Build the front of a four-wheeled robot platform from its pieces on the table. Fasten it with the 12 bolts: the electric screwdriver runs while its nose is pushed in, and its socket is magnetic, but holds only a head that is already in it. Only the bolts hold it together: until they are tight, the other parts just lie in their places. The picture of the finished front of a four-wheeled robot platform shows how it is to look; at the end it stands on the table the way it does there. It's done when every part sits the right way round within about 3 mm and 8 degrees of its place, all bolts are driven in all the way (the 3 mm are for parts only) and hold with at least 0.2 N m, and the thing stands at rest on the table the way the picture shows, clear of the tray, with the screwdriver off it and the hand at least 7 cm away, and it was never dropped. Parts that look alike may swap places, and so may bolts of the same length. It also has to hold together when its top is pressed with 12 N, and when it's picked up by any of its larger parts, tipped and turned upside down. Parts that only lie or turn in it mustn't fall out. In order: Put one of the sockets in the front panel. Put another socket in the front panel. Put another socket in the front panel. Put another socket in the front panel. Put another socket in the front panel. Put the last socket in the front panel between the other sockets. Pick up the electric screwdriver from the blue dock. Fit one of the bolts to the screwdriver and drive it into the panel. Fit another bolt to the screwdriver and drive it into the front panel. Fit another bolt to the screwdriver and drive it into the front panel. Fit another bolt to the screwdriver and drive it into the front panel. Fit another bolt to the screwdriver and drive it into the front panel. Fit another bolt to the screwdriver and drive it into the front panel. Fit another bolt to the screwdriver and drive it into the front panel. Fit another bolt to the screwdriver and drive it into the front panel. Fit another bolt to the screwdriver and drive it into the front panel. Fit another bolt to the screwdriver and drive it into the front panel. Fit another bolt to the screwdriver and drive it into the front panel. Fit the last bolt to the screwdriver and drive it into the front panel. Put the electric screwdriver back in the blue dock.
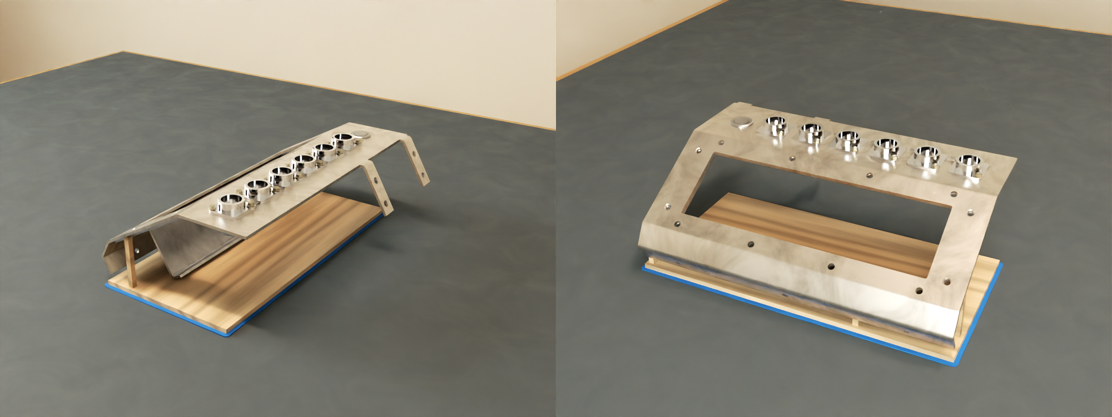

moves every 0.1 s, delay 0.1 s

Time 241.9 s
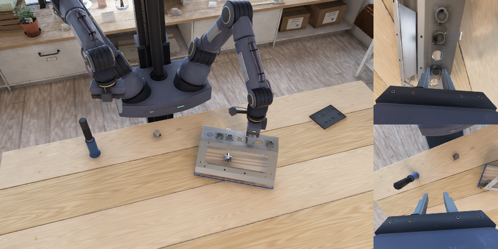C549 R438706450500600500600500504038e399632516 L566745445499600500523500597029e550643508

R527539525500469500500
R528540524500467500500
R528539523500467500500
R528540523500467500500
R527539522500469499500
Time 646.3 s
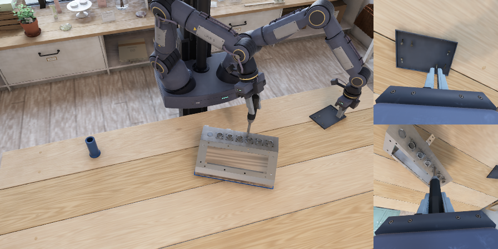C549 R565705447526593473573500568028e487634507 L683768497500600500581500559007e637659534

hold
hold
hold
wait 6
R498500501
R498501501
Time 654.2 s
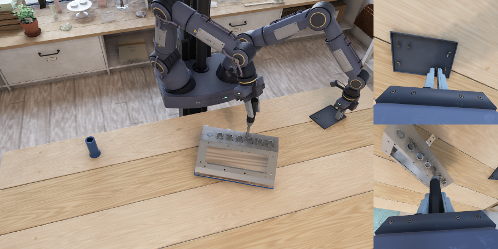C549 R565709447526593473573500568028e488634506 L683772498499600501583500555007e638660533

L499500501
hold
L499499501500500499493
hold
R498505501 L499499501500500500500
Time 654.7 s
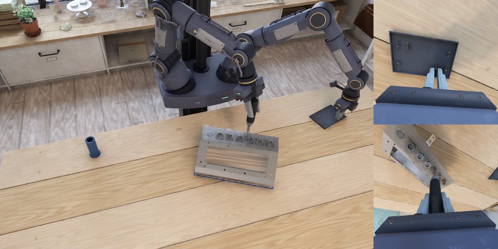C549 R565709447526593473573500568028e488634506 L683772498500600500583500555007e638661533

hold
hold
hold
hold
hold
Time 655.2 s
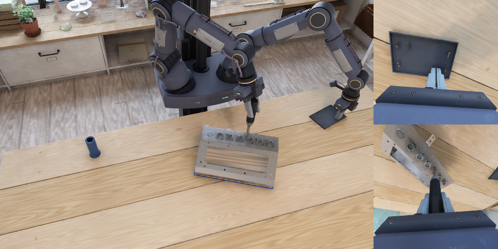C549 R565709447526593472573500568028e488634506 L683772498500600501583500555002e638661533

hold
R499505500
hold
hold
hold
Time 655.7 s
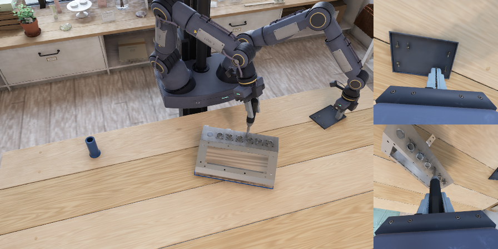C549 R565710447526593473573500568028e488634506 L683772498500600501583500555002e638661533

hold
hold
hold
R498505500
hold
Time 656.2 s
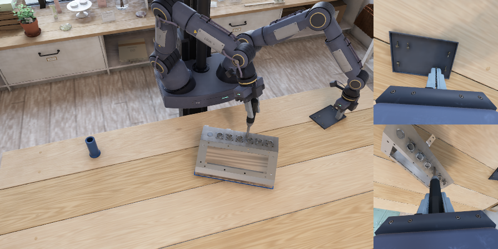C549 R565710447526593473573500568028e488634506 L683772498500600501583500555002e638661533

R499505501
hold
hold
hold
hold
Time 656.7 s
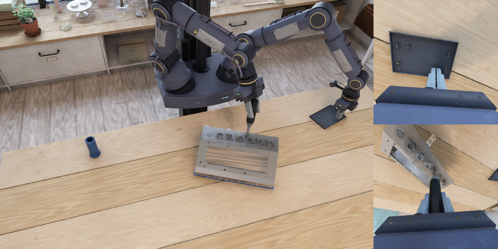C549 R565710447526593473573500568028e488634506 L683772498500600501583500555002e638661533

hold
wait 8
R498504500
R498501500
R499496500
R499492500 L499497500
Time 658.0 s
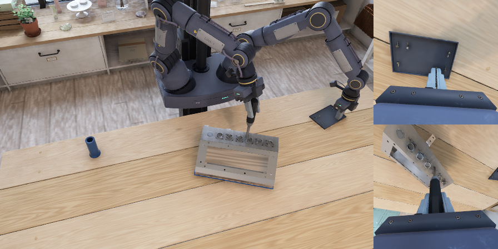C549 R565709447526593473573500568028e488634506 L683772498500600501583500555002e638661533

R499487501 L499494500
R499480502 L499491501
R500480503 L499489502
R500482503 L499488501
R500485504 L499489501
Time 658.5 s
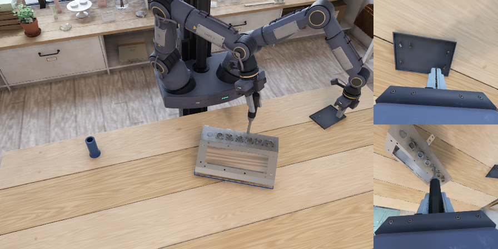C549 R566702447526593473573500568028e487633507 L683768498500600501583500555002e637659534

R499489503 L500491501
R499493502 L499493501
R499496501 L499496500
hold
hold
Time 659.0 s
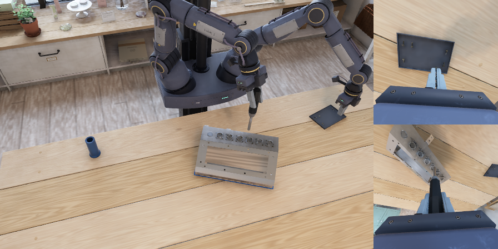C549 R566698448526593473573500568028e486633508 L683765498500600501583500555002e636657535

hold
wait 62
L499494501
R498497501 L498487500
R497495502 L491480498500498500500
R497494503500499500500 L479478495500495500500
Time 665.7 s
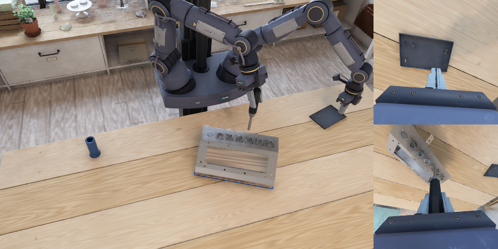C549 R566698448526593473573500568028e486633508 L683762498500600500583500556002e635656536

R496494505500498500500 L467478492500491500500
R496494507500497500500 L456480488500488501500
R496494509500495500500 L450483487499486503500
R496494509500494500500 L448485487498484505500
R495494510500493500500 L447487487498481506500
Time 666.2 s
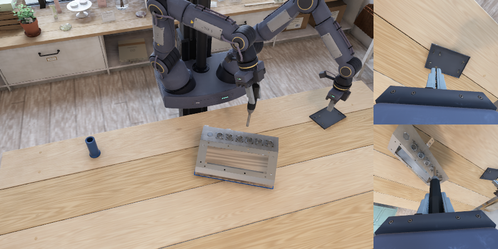C549 R565695451527593474569500572028e484632509 L662752492498600499570502571002e624645539

R495494510500492500500 L445488486498480508500
R494494510500493500500 L445490487497479511500
R495495509500493500500 L445490487496478514500
R496495509500494500500 L445490486496478517500
R496495508500495500500 L444490485496478521500
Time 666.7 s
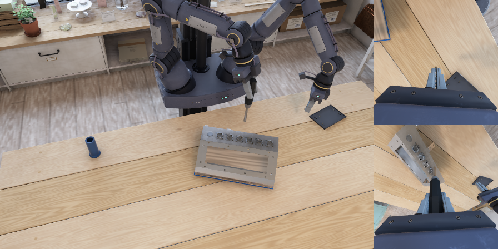C549 R563693456530593478559500581028e480632511 L633746485480597490535517592002e616639543

R496496507500496500500 L445490485496478524500
R496496507500496500500 L443490484496478527500
R496496506500497500500 L444490484496480530500
R497497505500498500500 L443489484496481533500
R497498505500498500500 L444489484497484534500
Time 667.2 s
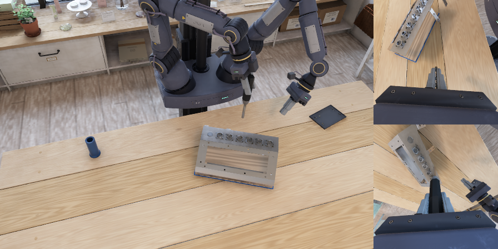C549 R561691459532593480553500585028e477631513 L603742478444578471486526596002e617639546

R497498505 L444488484498486535500
L446489484498489534500
L450490484498492531500
L455491485498494527500
R499498501 L460492486498496522500
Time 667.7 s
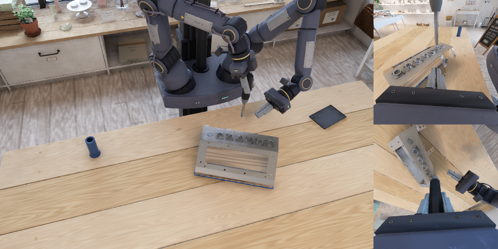C549 R561691460532593481552500586028e476631513 L574737470417534456455507589002e625647536

L467494488498497515500
L471496488499498509500
L478497490
L485497492
L491498496
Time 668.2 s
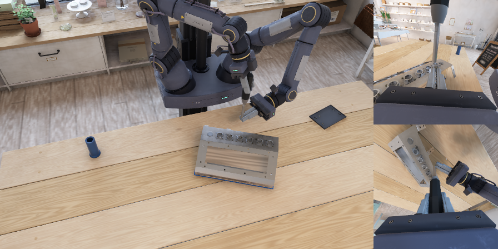C549 R560691460532593481552500586028e476631513 L558734464414517452451499587002e629656525

L496499499500500500500
L499499500
hold
hold
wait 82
R498500502
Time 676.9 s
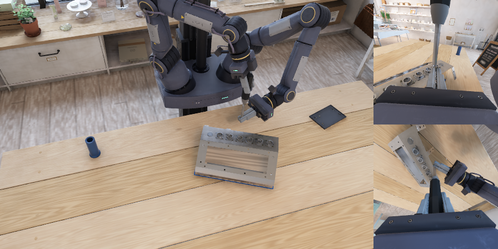C549 R560691460532593481552500586028e476631513 L557734463414517452451499587002e628656524

R497502502
R496502502
R496502502
R497502502
R498501501
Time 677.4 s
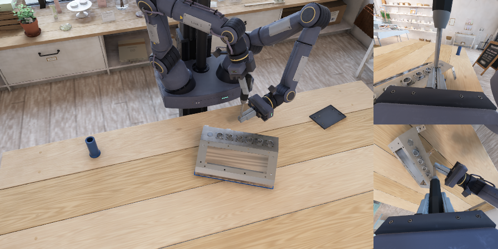C549 R559693461532593481552500586028e475631514 L557734463414517452451499587002e628656524

R499501501
R499501501
hold
R498500501
R497500502
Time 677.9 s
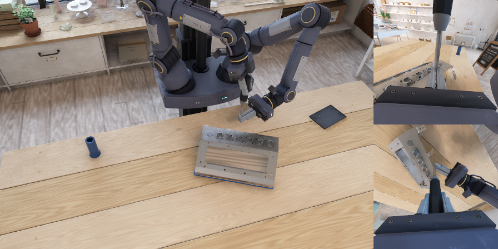C549 R559694461532593481552500585028e475631514 L557734462414517452451499587002e628656524

R497500502
hold
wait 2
R500499501
hold
hold
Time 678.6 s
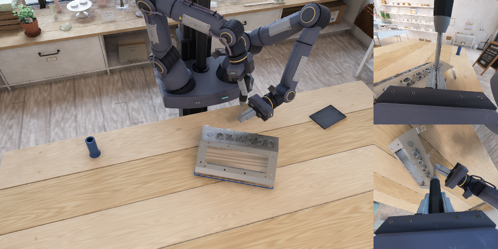C549 R559694461532593481552500586028e474631514 L557734462414517452451499587002e628656524

R499499501
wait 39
L499499501500500500514
L499499501500500500507
hold
hold
hold
hold
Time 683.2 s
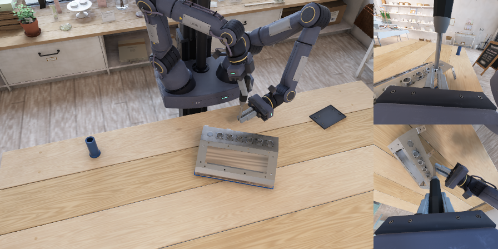C549 R559694461532593481552500586028e474631514 L557734463414517452451499587007e628656524

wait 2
L501500502
L507500505
R499497501 L516501510501500500500
R500496500 L527503515506499499500
R500496498 L536506518512498498500
R500498494500502500500 L543508520519496496500
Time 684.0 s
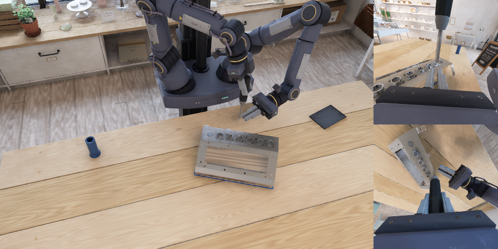C549 R559694461532593481552500586028e474631514 L564735466414519452451496587007e629654528

R499500490500504500500 L549509521525494495500
R499501487500506500500 L551511521529492494500
R500503484499508500500 L551512521531489492500
R501504481499511500500 L551513521533485491500
R502504481500512500500 L551513521534482490500
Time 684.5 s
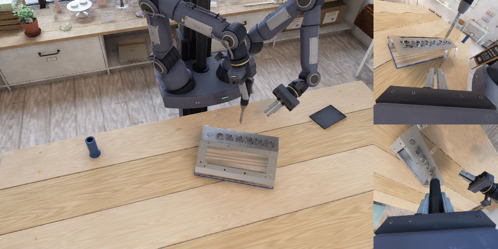C549 R559695455530593478559500581028e477632511 L591740477424549457438465570007e624644541

R501505480500512500500 L554513522534479489500
R500506481499510500500 L555513523533477487500
R500508485499509499500 L556514523531474486500
R500509489500507499500 L554514522528473485500
R499509492500504500500 L554514521525473484500
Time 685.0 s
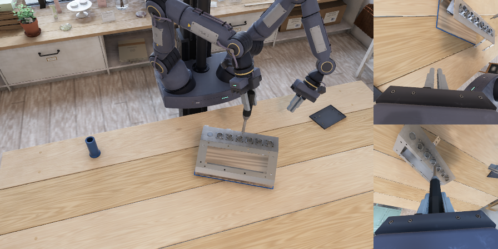C549 R560699444525593472574500567028e484633508 L620748488454584473411455512007e616639544

R498509495500502500500 L553515520521473483500
R498509498 L552515521518474483500
R499507500 L549515520514478484500
R499505501 L543518518510482487500
R499503501 L534521514507487490500
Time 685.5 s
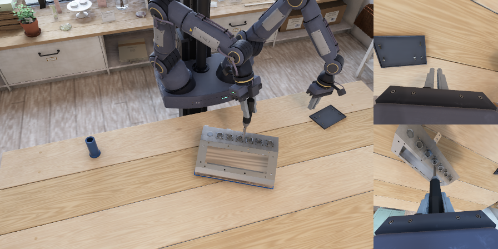C549 R560704441524593471577500564028e486634506 L649756499489599493411487457007e613640535

L523522510504492493500
L513522506502496496500
L504518503
L500512501
L499506501
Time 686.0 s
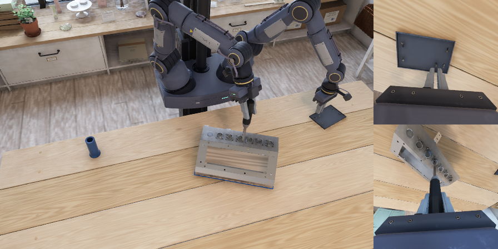C549 R560705441524593471577500564028e486634506 L660767503500600500417500444007e617647525

hold
hold
hold
L499499500
hold
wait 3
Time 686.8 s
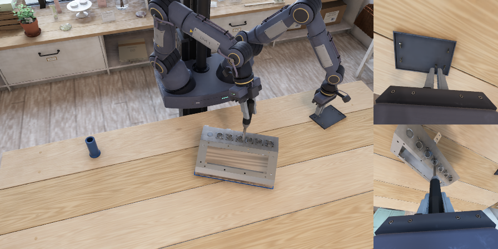C549 R560705442524593471577500564028e486634506 L660769503500600499417500444007e617648524

hold
hold
hold
hold
hold
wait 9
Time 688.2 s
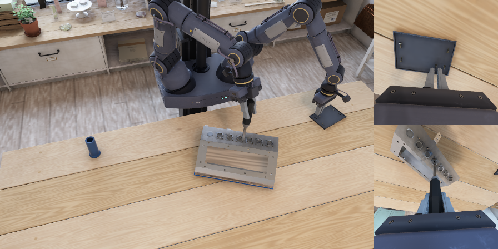C549 R560705442524593471577500564028e486634506 L660769503500600499417500444007e617648524

hold
hold
hold
hold
hold
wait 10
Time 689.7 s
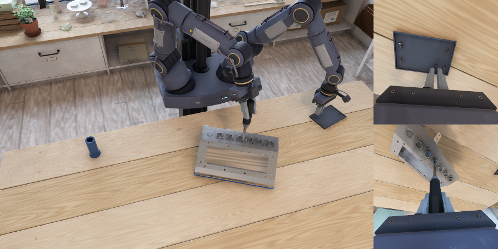C549 R560705442524593471577500564028e486634506 L660769503500600499417500444007e617648524

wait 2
R498499501
R498501501
R498501501
R498501501
R499501501
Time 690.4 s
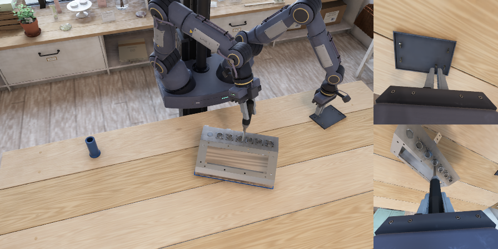C549 R560706442524593471577500564028e486634506 L660769503500600499417500444007e617648524

R500501501
R499501502
R499501502
R499501501
hold
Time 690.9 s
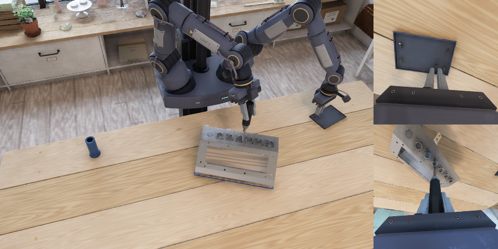C549 R560708442524593471577500564028e486634505 L660769503500600499417500444007e617648524

R498501501
hold
R499498501
hold
hold
hold
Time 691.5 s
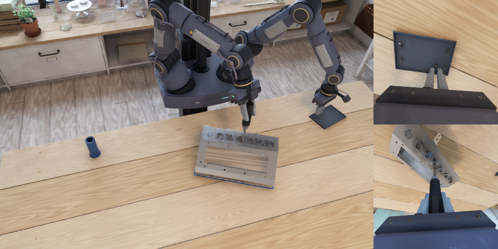C549 R560708442524593471577500564028e486634505 L660769503500600499417500444007e617648524

hold
hold
hold
R498499501
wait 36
R499499500
R499502500 L499502500
R499504500 L500503500500501500500
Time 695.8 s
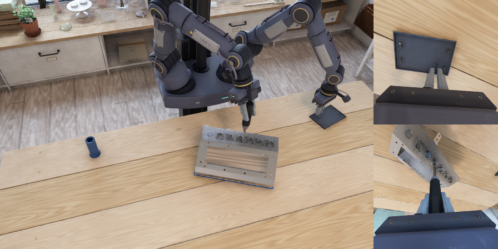C549 R560708442524593472577500564028e486634505 L660769503500600499417500444007e617648524

R499505501 L500504500
R499505501 L499503501500501500500
R498505501 L499503501
R498505500 L500502501
R499506500 L500502501
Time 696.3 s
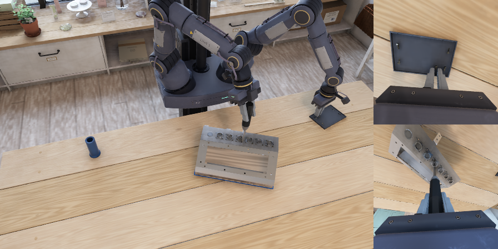C549 R560709442524593471577500564028e486634505 L660771503500600500416500446007e618649523

L499502500
R499505501 L499502500
hold
R498505501
L499500500500500500493
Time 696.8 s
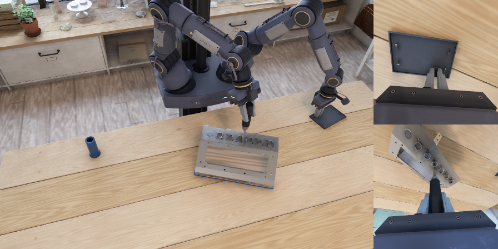C549 R560709442524593471577500564028e486634505 L660772503500600499416500446007e619650523

hold
R499506500
hold
hold
hold
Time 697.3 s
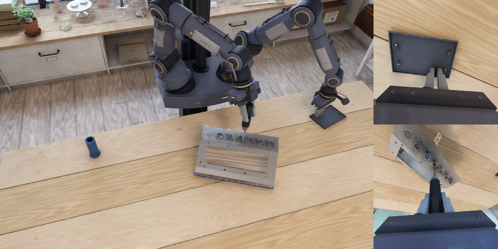C549 R560709442524593471577500564028e486634505 L660772503500600500416500445007e619650522

hold
L499500500
hold
hold
hold
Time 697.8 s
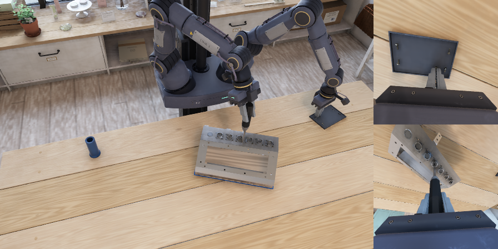C549 R560710442524593471577500564028e486634505 L660772503500600500416500445002e619650522

hold
hold
hold
hold
hold
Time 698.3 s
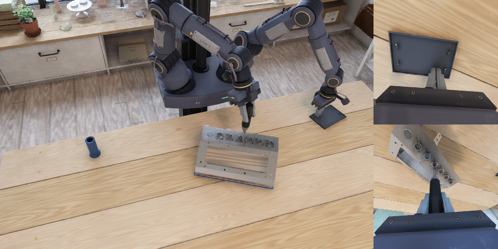C549 R560710442524593471577500564028e486634505 L660772503500600500416500445002e619650522

hold
R498505500
hold
hold
hold
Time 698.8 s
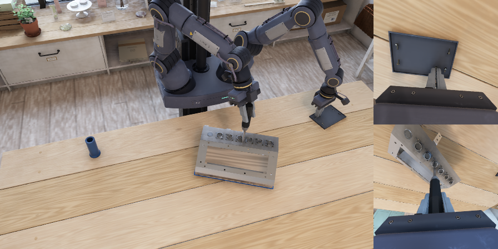C549 R560710442524593471577499564028e486634505 L660772503500600500416500445002e619650522

hold
hold
R499505501
hold
hold
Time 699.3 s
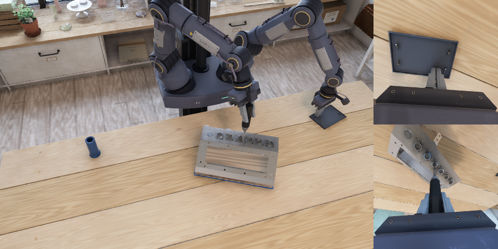C549 R560710442524593471577500564028e486634505 L660772503500600500416500445002e619650522

hold
hold
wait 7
R499501501
R498496500 L499499500
R498492500 L499498500
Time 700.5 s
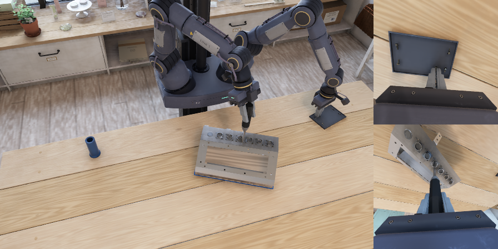C549 R560710442524593471577500564028e486634505 L660772503500600500416500445002e619650522

R499488501 L499495500
R500480503 L499490501
R500479505 L499488501
R501482505 L500488501
R502485505 L499489501
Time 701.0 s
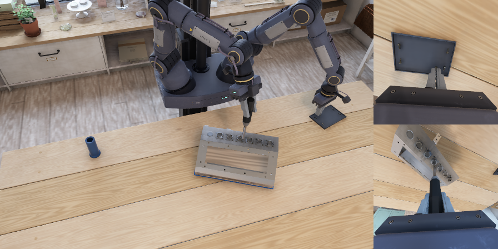C549 R560703442524593471577500564028e485634506 L660769503500600499416499446002e618648524

R501490504 L499491500
R500494503 L499494500
L500496501
R499498501
hold
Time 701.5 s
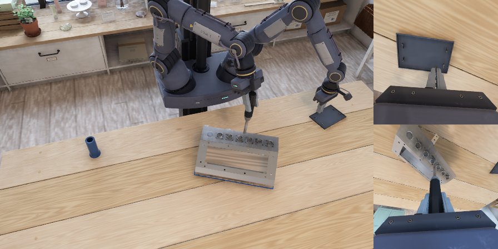C549 R561699444524593471577500564028e485633508 L660765503500600500416499445002e616646526

hold
hold
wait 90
R499497501 L498494500
R498495502 L497486500
R498493505500502500500 L488478496498504502500
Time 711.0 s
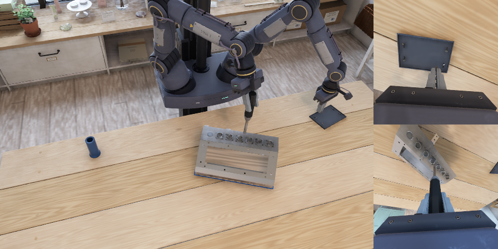C549 R561698444524593471577500564028e485633508 L660764503500600500416499446002e616646526

R497493507500504500500 L476475491496508506500
R497492510500506500500 L463476487493514510500
R496492512500509500500 L452479483489519513500
R496492514500511500500 L447481480485523515500
R495494515500512500500 L445484479482526516500
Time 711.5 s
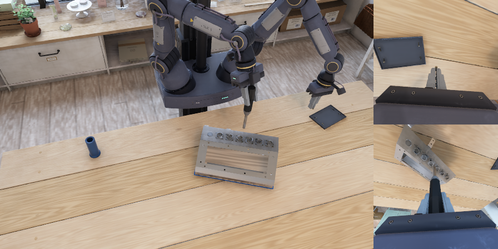C549 R560695449520593469584500555028e484632511 L642752496482598489407480468002e612639537

R495494514500512500500 L445486478478527516500
R496493513500511500500 L444486478475528517500
R497494512500509500500 L445487479472527516500
R497495511500508500500 L444488478468526514500
R496496509500506500500 L446488479467522512500
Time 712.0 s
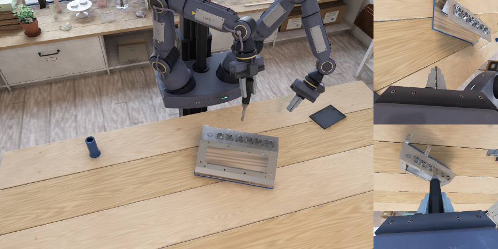C549 R559692455513593465593500537028e484630516 L613745485445577469417453531002e616639544

R497496508500504500500 L445487480466520512500
R498497507500503500500 L445487480466517511500
R498497506500502500500 L448488480467513509500
L449489480469510507500
L450489480471508506500
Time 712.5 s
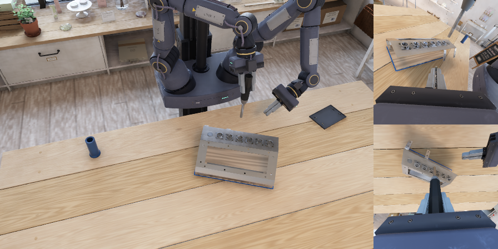C549 R558691459511593465595500531028e484630518 L584739474420540455443474578002e625646539

L455490481476505505500
L460492483482503504500
L466494486488502503500
L473495487494501501500
L480497489
